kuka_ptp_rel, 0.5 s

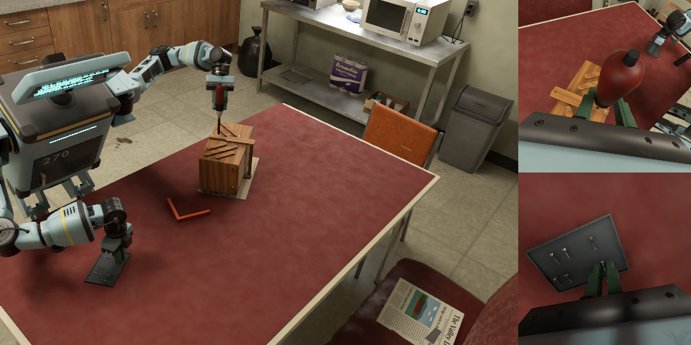R joints 93 21 -73 94 65 -98 44, 503 -69 15, 0 0 -100, -41 91 0, 10. L joints 104 119 -58 107 138 -75 -51, 342 525 324, 52 -49 -70, -68 -73 0, 33. Torso joints 360. Base. Camera 1482 -586 1174, -51 63 -59, 73 68 8

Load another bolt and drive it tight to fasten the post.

R: PTP_REL {A1 0.01, A2 -0.02, A3 0.01, A4 -0.07, A5 0.07, A6 -0.03, A7 -0.07}
R: GRIP(0.0)
L: PTP_REL {A1 0.16, A2 0.19, A3 -1.45, A4 0.53, A5 -0.15, A6 1.09, A7 -0.76}
L: GRIP(22.6)
